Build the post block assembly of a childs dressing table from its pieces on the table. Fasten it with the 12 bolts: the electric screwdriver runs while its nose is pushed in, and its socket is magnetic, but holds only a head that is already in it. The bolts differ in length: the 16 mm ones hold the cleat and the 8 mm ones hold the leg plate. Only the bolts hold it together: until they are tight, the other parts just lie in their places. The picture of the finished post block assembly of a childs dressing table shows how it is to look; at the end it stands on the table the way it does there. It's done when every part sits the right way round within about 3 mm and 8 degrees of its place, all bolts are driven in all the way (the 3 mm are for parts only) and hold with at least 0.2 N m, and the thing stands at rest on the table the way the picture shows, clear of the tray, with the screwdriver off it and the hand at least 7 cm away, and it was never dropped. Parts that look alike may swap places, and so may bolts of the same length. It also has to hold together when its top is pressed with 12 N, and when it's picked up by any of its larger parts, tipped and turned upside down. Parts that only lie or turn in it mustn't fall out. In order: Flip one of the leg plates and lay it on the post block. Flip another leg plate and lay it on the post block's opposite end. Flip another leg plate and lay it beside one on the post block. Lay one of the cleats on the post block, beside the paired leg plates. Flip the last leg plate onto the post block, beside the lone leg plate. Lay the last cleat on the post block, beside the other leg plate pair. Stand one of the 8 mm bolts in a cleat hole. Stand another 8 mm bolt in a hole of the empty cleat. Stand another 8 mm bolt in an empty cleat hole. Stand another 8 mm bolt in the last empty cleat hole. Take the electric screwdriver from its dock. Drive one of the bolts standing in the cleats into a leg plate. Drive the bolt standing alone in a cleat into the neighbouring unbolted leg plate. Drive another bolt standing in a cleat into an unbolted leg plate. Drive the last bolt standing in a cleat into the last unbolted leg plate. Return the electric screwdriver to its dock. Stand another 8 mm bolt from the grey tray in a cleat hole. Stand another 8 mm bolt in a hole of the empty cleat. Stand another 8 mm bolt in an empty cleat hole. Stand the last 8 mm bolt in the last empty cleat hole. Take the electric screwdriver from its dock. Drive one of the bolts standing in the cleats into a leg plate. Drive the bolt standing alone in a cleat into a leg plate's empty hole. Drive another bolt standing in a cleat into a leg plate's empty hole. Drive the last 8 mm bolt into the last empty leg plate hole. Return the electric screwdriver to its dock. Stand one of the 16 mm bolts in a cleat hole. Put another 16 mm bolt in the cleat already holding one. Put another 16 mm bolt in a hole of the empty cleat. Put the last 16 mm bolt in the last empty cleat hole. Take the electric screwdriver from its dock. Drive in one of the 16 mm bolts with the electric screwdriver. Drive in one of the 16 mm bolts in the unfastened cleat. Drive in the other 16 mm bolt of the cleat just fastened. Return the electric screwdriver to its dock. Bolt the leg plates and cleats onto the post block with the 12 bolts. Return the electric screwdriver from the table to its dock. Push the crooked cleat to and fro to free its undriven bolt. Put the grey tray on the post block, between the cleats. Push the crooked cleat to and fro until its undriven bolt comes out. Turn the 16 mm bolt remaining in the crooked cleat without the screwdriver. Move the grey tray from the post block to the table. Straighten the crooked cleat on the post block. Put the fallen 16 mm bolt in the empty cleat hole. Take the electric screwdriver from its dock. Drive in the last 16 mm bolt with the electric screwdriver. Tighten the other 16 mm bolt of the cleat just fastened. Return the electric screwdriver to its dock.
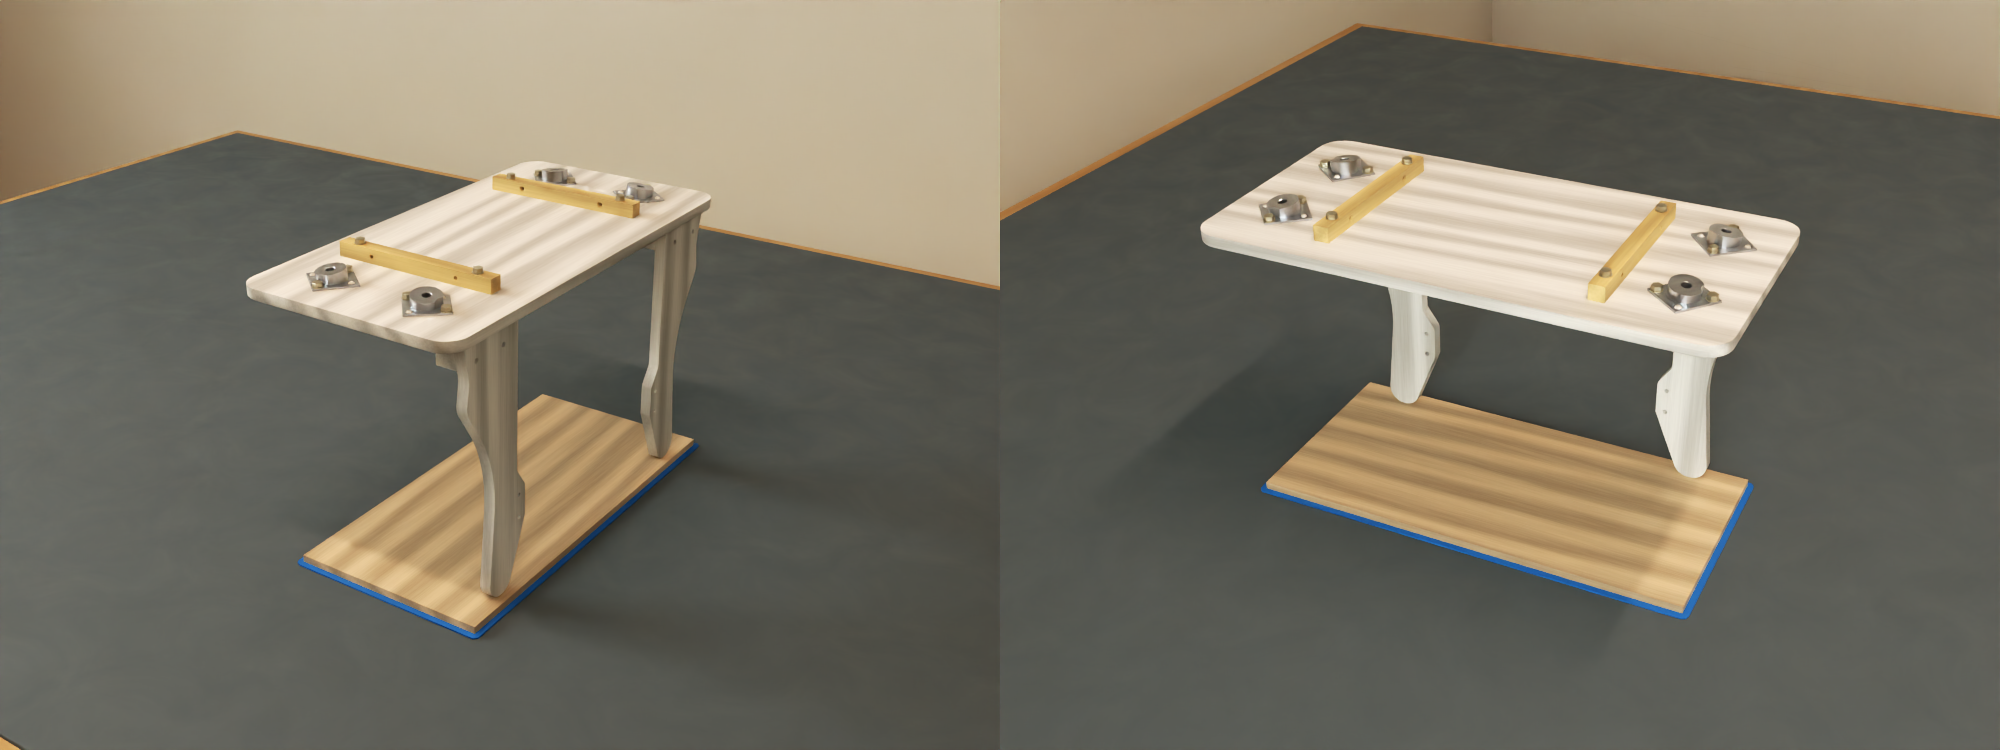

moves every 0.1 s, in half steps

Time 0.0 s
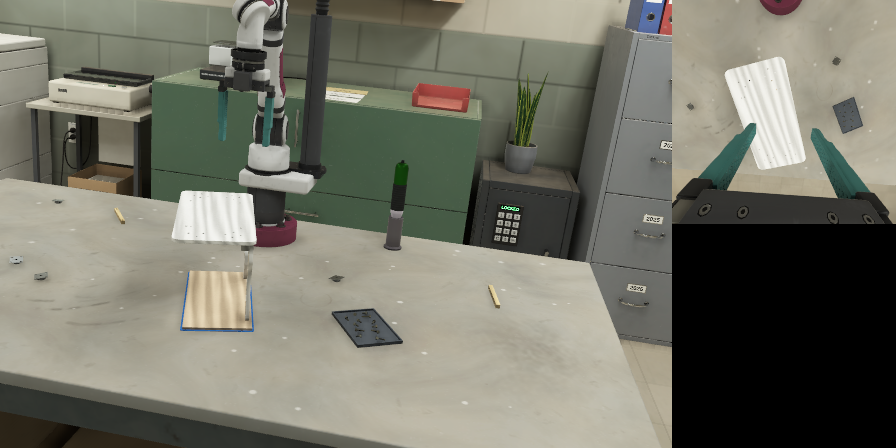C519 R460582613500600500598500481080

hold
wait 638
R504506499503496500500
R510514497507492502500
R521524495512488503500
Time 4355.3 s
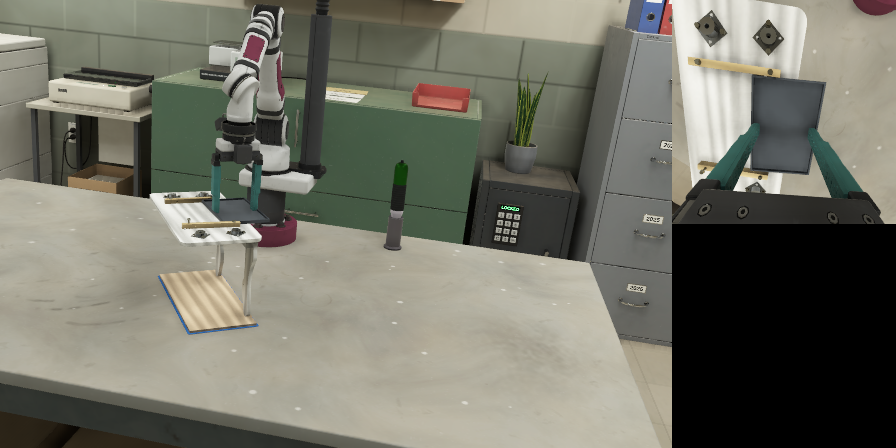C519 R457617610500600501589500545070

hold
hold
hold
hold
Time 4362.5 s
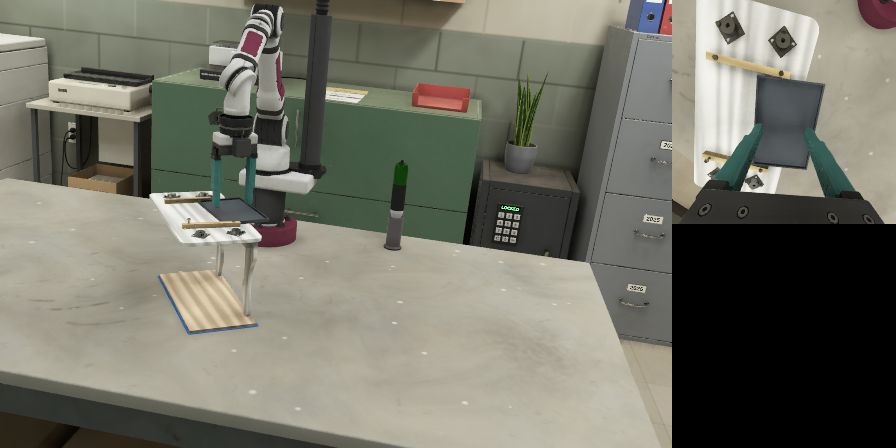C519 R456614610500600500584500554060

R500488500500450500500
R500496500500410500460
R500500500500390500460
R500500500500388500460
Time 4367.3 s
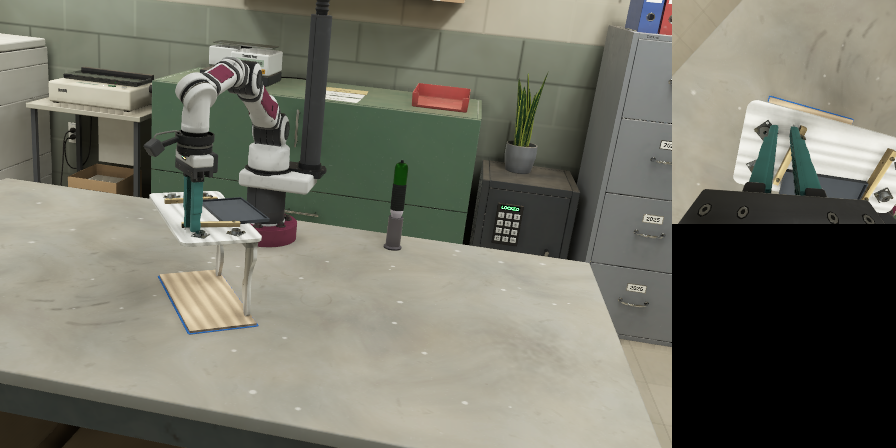C519 R442617576499600501443499582017

hold
hold
hold
hold
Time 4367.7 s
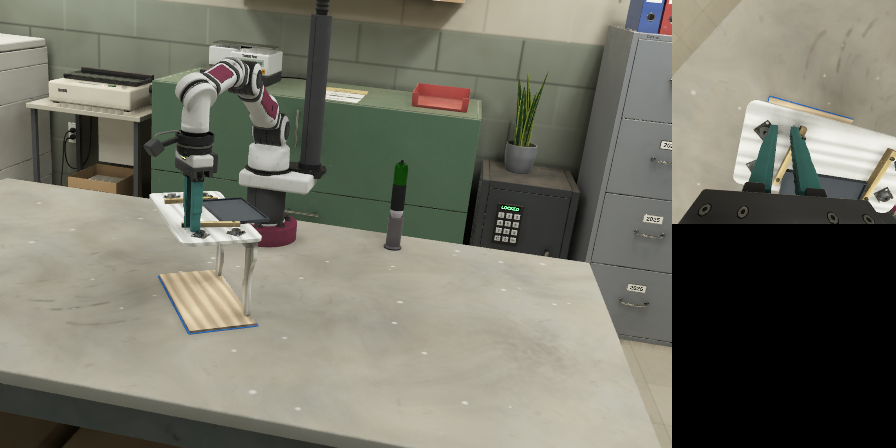C519 R442617576499600501443499582017

hold
hold
hold
hold
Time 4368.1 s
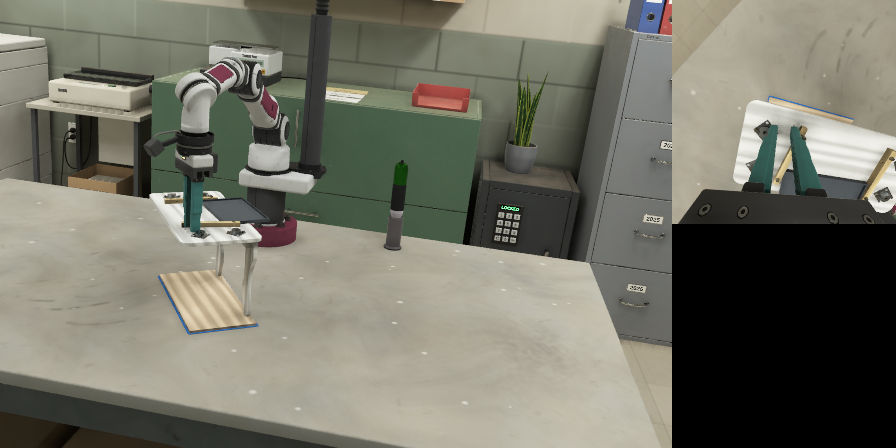C519 R442617576499600501443499582018

hold
hold
hold
hold
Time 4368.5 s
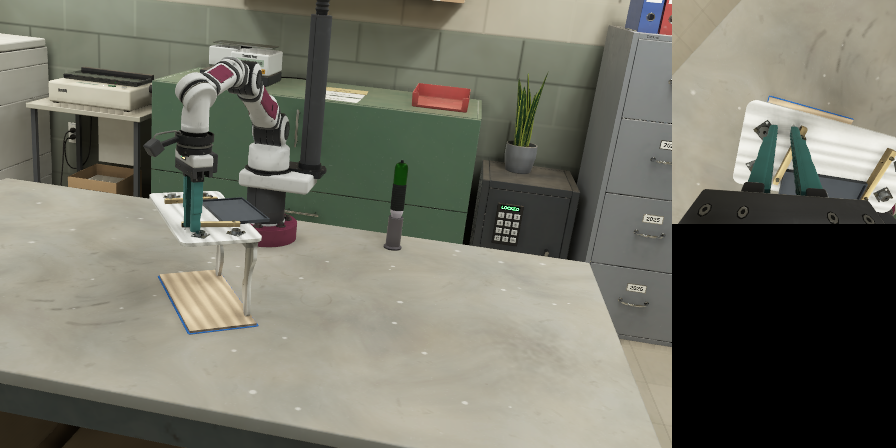C519 R442617576499600501443499582018

hold
hold
hold
hold
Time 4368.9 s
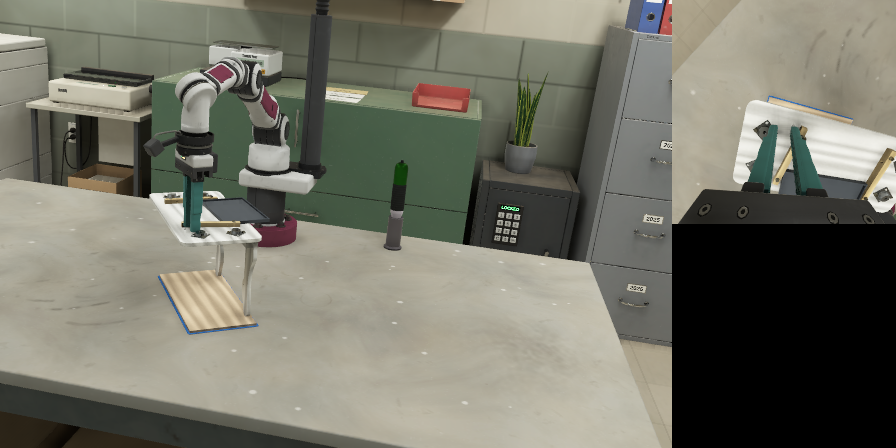C519 R442617576499600501443498582018

hold
hold
hold
hold
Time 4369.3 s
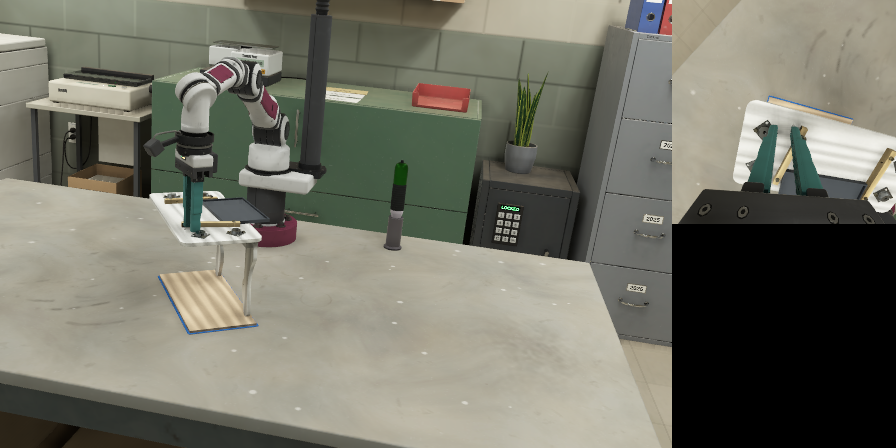C519 R442617576499600501443498582018

hold
hold
hold
hold
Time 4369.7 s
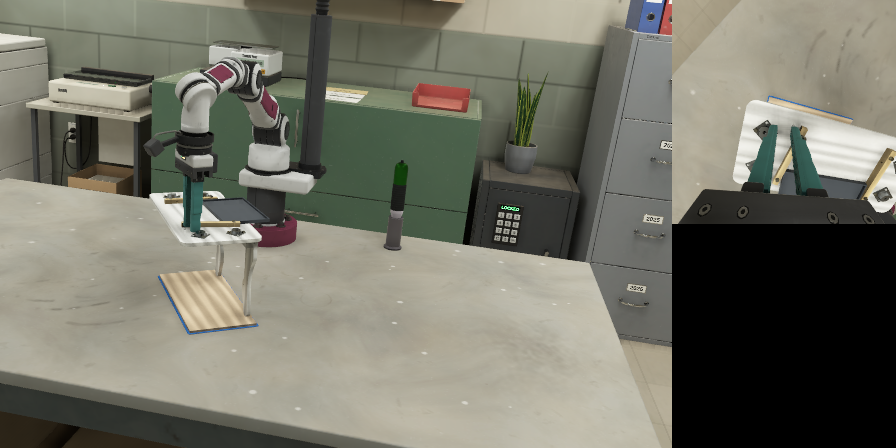C519 R442617576499600501443498582019

hold
hold
hold
hold
